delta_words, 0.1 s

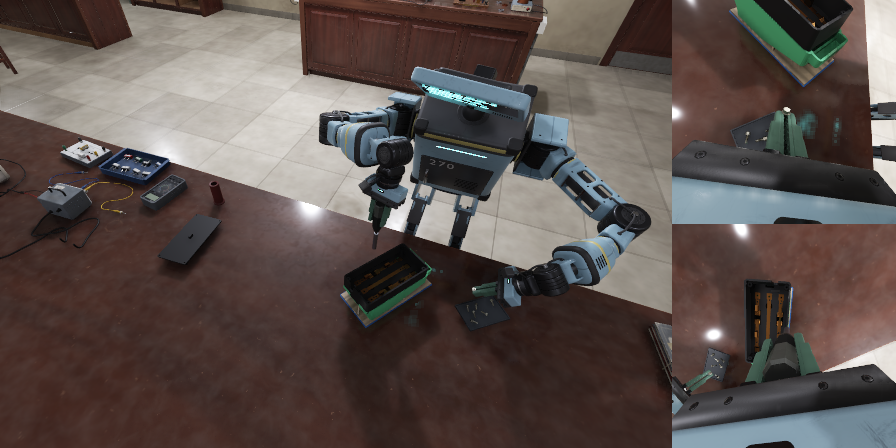R 129 696 695, -12 98 -15, -78 0 62, 29. L 455 907 593, -65 71 27, 34 -6 94, 4. Base. Camera 1009, 1 72 70, 100 -1 0

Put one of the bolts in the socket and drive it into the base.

R right 48 up 5 near 17 ccw 3 close 10 L left 11 up 12 tipaway 3 cw 1 tipleft 10 close 3
